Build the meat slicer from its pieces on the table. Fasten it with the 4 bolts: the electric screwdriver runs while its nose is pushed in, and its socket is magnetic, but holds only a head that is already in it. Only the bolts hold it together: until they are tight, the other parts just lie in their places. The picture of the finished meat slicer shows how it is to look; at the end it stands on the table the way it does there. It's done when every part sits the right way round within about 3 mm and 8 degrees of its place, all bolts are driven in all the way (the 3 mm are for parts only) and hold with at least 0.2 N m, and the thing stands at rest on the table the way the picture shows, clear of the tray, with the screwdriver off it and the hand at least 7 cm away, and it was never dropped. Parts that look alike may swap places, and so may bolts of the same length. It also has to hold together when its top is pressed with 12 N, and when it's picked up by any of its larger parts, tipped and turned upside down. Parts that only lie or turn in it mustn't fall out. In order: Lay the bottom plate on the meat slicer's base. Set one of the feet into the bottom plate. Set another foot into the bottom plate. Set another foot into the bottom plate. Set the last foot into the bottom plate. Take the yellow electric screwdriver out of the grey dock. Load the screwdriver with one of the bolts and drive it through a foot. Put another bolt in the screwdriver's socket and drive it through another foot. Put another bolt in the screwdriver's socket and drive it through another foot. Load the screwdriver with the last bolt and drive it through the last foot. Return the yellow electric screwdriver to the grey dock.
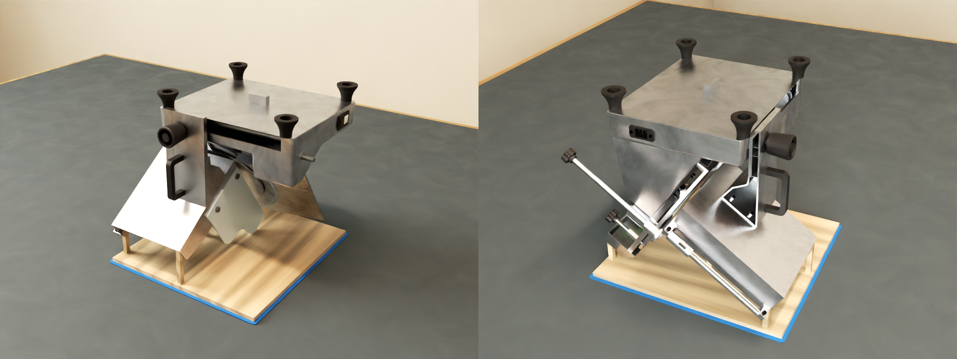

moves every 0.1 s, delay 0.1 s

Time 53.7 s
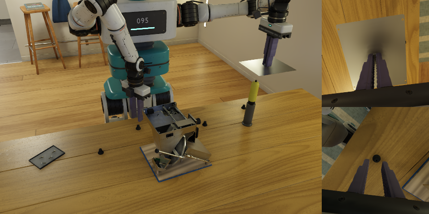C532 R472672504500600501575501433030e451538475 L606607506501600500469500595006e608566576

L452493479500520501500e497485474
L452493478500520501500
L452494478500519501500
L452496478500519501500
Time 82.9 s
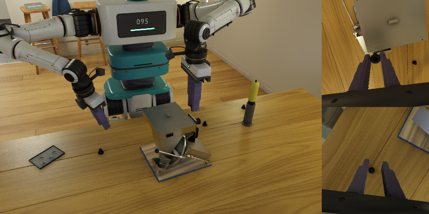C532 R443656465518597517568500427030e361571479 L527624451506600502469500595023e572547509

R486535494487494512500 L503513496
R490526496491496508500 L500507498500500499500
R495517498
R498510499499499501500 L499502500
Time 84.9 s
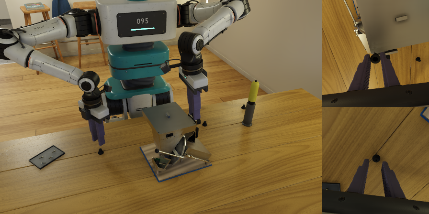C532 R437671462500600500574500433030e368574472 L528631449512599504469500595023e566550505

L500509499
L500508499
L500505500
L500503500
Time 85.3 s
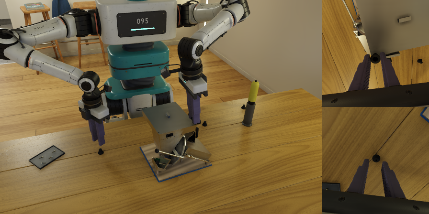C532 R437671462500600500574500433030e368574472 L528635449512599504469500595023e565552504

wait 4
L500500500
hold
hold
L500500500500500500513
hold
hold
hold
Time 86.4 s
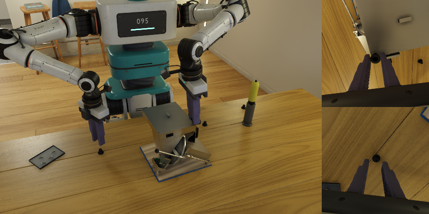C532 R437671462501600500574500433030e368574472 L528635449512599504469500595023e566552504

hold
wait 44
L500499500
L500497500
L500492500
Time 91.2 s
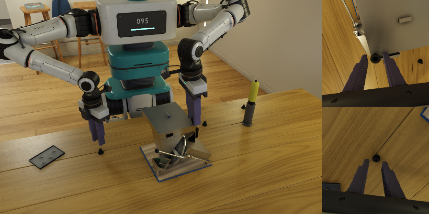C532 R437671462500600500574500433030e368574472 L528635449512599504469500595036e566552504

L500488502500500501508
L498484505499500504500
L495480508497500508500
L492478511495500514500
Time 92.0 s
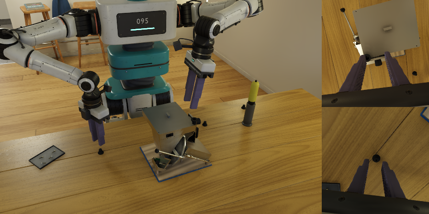C532 R437671462501600500574500433030e368574472 L523621456481598493469501595044e584551518

L484482523489501535500
R500502500 L482482524489500535500
R500505499 L482481524489500535500e523536554
R500508499e505500496 L483480524489501535500
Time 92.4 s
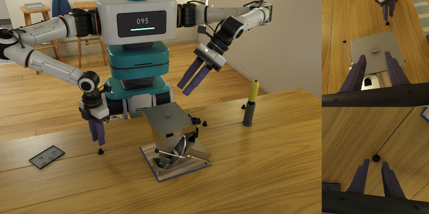C532 R437672462501600500574500433030e368574472 L516613466436574478469501595044e603566542

R501511499 L484479524489501535500
R501513499 L485480523491500531500
R500515500 L485483522492500526500
R500513500 L486487518494500520500
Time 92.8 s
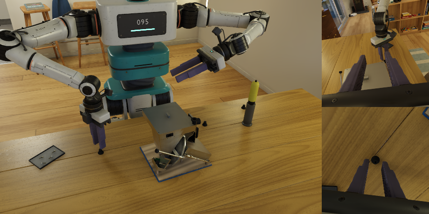C532 R437675462501600500574500433030e370575471 L510605475411535471469501595044e608579561

R500510499 L489491514496500514500
R500507499 L492494509497501508500
R500504500 L495497505
R500502500
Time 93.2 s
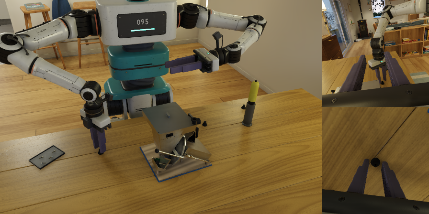C532 R437681462500600500574500433030e372577470 L505600483405508469469500595044e607585567

R500501500499500500497
L500501500
hold
hold
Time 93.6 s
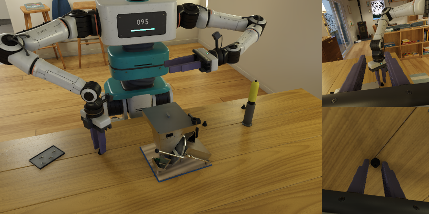C532 R437681462500600499574499433030e372578470 L504599483405507470470501595044e607585567

R500500500501500500497
hold
R501500500500500500497
hold
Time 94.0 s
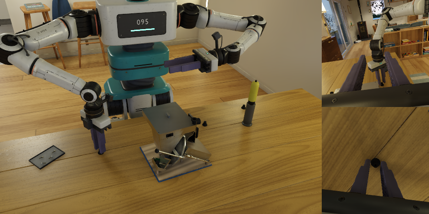C532 R437681462500600500574500433024e372578470 L504599483405507470470500595044e607585567

R500500500500500500497
hold
R500500500500500500497
R500500500
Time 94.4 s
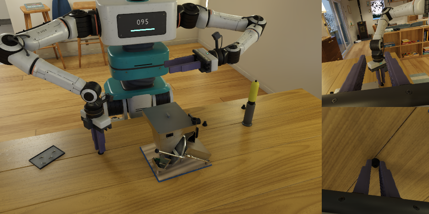C532 R437681462500600500574500433018e372578470 L504599483405507470470500595044e607585567

R500500500500500500497
hold
R500500500500500500497
hold
hold
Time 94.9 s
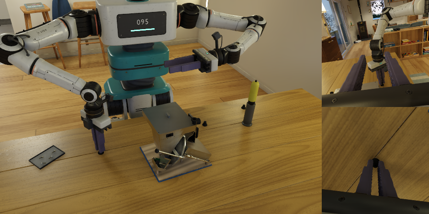C532 R437681462500600500574500433012e372578470 L504599483405507470470500595044e607585567

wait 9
R500498500
R500496500
R500491500501501500500
R501484501502501499500
R503475502504502496500
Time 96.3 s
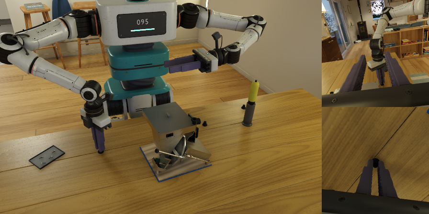C532 R437679462500600501574500433012e371577470 L504599483405507470470500595044e607585567

R506467504507504493500
R509460506511505489500
R512455507515507485500
R517452508517508482500e481493518
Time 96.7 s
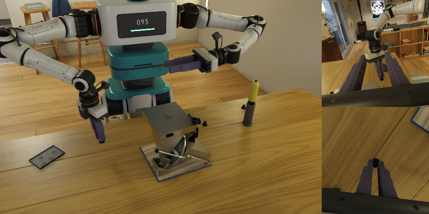C532 R439668463508599508571500430012e365573476 L504599483405507470470500595044e607585567

R521451509518509481500
R523451509517509480500
R525450510517509479500
R528451510516509478500
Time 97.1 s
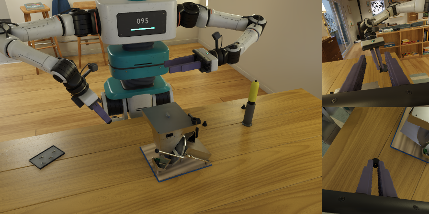C532 R447647466536589528562500421012e357571483 L504599483405507470470500595044e607584567

R531453510515509477500
R535454510515510477500
R538455510514510476500
R541458511513509476500
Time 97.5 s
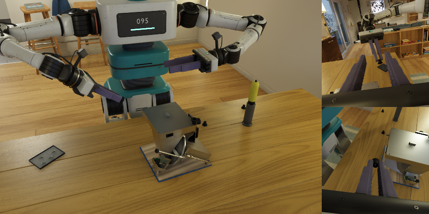C532 R462623471570560539549500413012e353573488 L504599483405507470470500595044e607584567

R541462512512509476500e501507499
R541468512510508477500 L500500500
R539474511508507480500
R534481510506506485500
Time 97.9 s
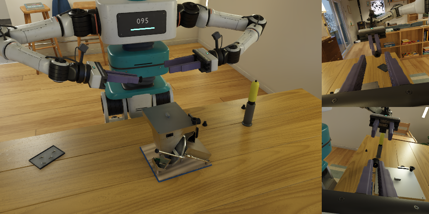C532 R479606476590525536537500407012e354576487 L504599483405507470470500595044e607584567

R527488508504504490500
R518494506502503494500
R510498503
R505499502
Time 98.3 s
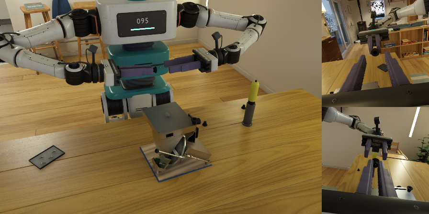C532 R491600479595508531531500405012e357581483 L504599483405507470470500595044e607584567

R502500501
hold
hold
hold
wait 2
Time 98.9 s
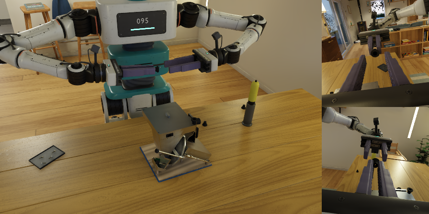C532 R492600480595507530530500405012e358582483 L504599483405507470470500595044e607584567

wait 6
L499500500
L497500498
L493500497
L490501496
L488501496
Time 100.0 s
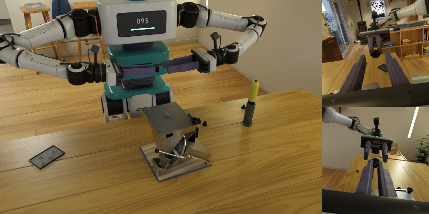C532 R492600480595507530530500405012e358582483 L502600483405507470470501595044e607585566

L486502495
L486502495
L489501497
L493500498
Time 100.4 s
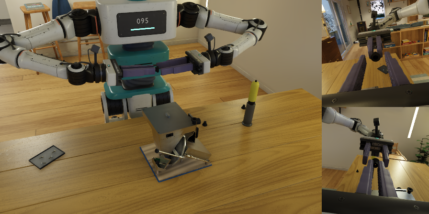C532 R492600480595507530530500405012e358582483 L496600480405507470470500595044e606587560

L496500499
L498500499
hold
hold
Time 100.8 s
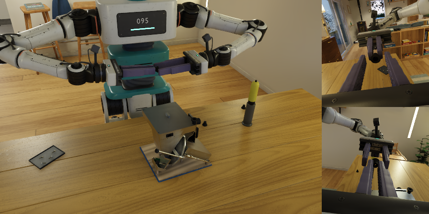C532 R492600480595507530530500405012e358582483 L494600480405507470470500595044e606588558

L500500500500500500497
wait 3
L500500500500500500497
hold
L500500500500500500497
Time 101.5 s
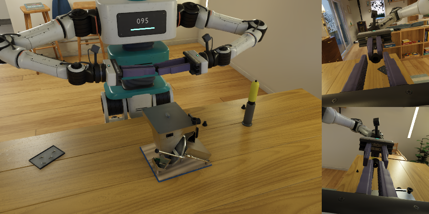C532 R492600480595507530530500405012e358582483 L494600480405507470470500595038e606588558

hold
L500500500500500500497
hold
L500500500500500500497
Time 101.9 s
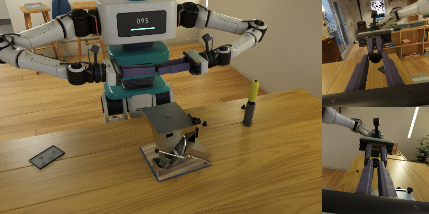C532 R492600480595507530530500405012e358582483 L494600480405507470470500595032e606588558

hold
L500500500500500500497
hold
L500500500500500500497
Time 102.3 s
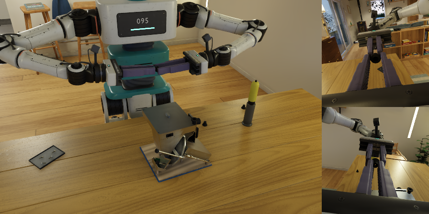C532 R492600480595507530530500405012e358582483 L494600480405507470470500595026e606588558

hold
L500500500500500500497
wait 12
R500500500500500500518
hold
hold
hold
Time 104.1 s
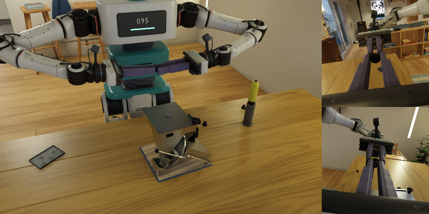C532 R492600479595507530530500405012e358582483 L494600480405507470470500595023e606588558

hold
hold
hold
R498500499 L502500501
R494499498 L504500501501500499500
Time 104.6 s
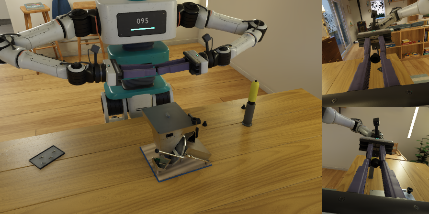C532 R492600480595507530530500405030e358582483 L494600480405507470470500595023e606588558

R488499496 L506503502502499496500
R482500495499500502514 L508506503503500491500
R474501490498500506500 L510511504505501484500
R467501487496499512500 L511514503507501478500
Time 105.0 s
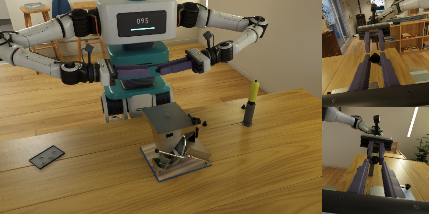C532 R486600478595510530530500405030e355581486 L498602481406518470470500595023e607584560

R462504483494499518500 L510517503509500473500
R457506481492499524500 L510520502510500470500e496458479
R452509478490500530500e493483510 L511521502511500467500
R448510473489500535500 L513520501512499465500e484452461
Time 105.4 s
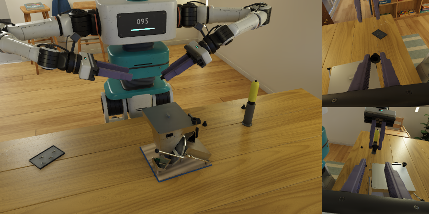C532 R468602470587540528531499405044e349574494 L502610482422557476470500596023e607569555

R446511471488500537500e506482492 L514520501512499464500
R445511470487500538500 L514520501512499464500
R444510470487500538500 L513517501511499464500
R444511472488500538500e516482482 L513517503511500465500
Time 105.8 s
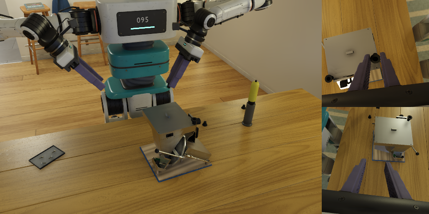C532 R445606458553583517531500405044e350567492 L508619483463592488469500595023e596548536

R449511474489500534500 L511515503510500470500e447471460
R455511477490500529500 L509513503508500475500
R465511482493500522500 L507512501506500481500
R475510487495499515500 L505512501504500488500
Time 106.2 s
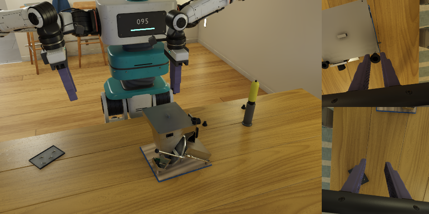C532 R424611448510599503530500405044e355561487 L513625484505600501469501595023e574535518

R486507493497499508500 L503509501502500494500
R494504497 L501505501
R498503499 L500503500
hold
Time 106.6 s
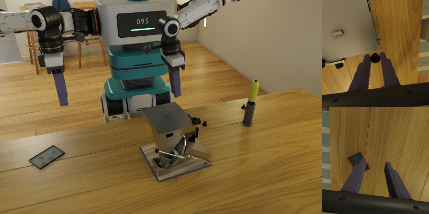C532 R418614445500600500531500405044e356561485 L514628484513599504469500595023e567535513

hold
hold
hold
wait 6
L500502500
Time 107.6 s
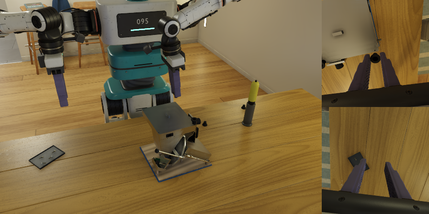C532 R418614445500600500531500405044e356561485 L514629484513599504469500595023e567535513

L500503500
L499506500
L499508500
L499509500
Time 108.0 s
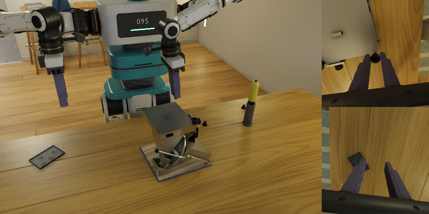C532 R418614445500600500531500405044e356561485 L514630484513599504469500595023e567535513

L499510500
L500510500
L500507500
L500504500
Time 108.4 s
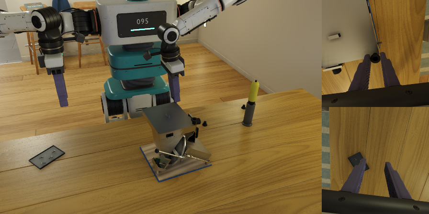C532 R418614445500600500531500405044e356561485 L514635484513599504469500595023e567537511

hold
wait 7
L500500500500500500513
hold
hold
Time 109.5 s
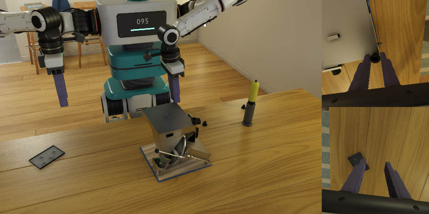C532 R418614445500600500531500405044e356561485 L513635484513599504469500595023e567538511

hold
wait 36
R501500501
R505499503501500499500 L500498500
R512498506502500496500 L500495500
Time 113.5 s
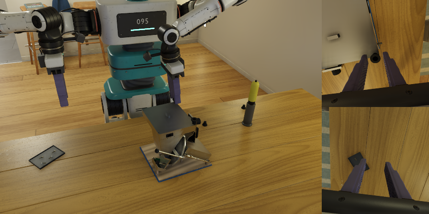C532 R419614445500600500531500405044e356561485 L513635484513599504469500595036e567538511

R522496511503500491500 L500490500
R532495516505500485500 L502485501500500500497
R543495522507500477500 L507483506e507490512
R551494526509500471500e489509512 L513485511500500501500
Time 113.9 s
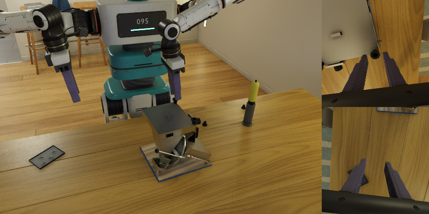C532 R430612451517598506531500405044e356562485 L514630484513599504469501595036e568536512

R554491527511500467500 L520492515
R555489527512500464500 L527501518500500502497
R555488526513500463500 L531513521500500502500
R554486526512500463500 L533521523499500502500
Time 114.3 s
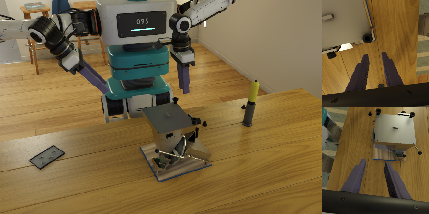C532 R453609462561576520531500405044e351567491 L524628491510599503469500595030e577534521

R553485525512500464500 L532528523499500503500e531515528
R550485524511500465500 L530531521500500503500
R545487521510500469500 L528535520500500502500e529530524
R538489517508501475500 L525539519499500502500e531545526
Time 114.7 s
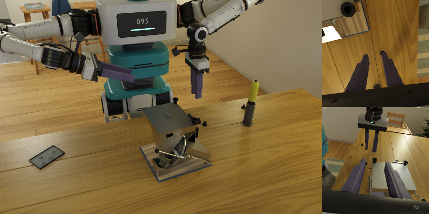C532 R475602473590532530531500405044e350574492 L538641500506600502469500595030e591541533

R530492513506501482500e511513486 L523540517499500502500e529552528
R522495509504501489500 L521540515499500502500e522546529
R513498505502500494500 L518539513499500502500e515538526
R506500503 L514536511
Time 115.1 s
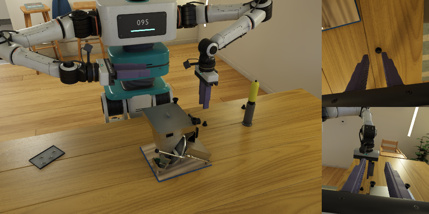C532 R487599478595508530531500405044e355580486 L547659508502600500470500595030e603561545

R503500501 L510529507500500501500e505522513
L506522503500500501500
L503513501
L501506500
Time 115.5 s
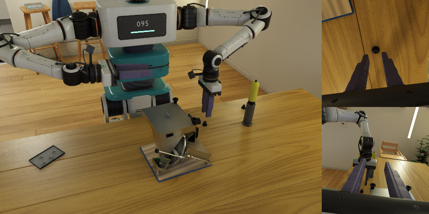C532 R489599478595507531531500405044e356582485 L551670510501600500470500595030e606572551

L499503500
L499502499
hold
L500500500
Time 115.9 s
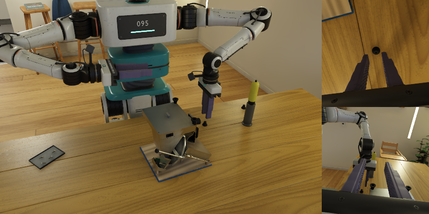C532 R489599478595507531531500405044e356582485 L551672510501600500470500595030e606573550

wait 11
L500503500
L499505501e500507501
Re500500500 L499509501
L499511501e500510500
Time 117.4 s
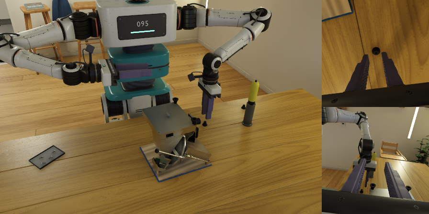C532 R489599478595507531531500405044e356582485 L551673510501600500470500595030e606574550

Re500496500 L499513500
L499516501e499511498
L499513500499500500500
L500511501
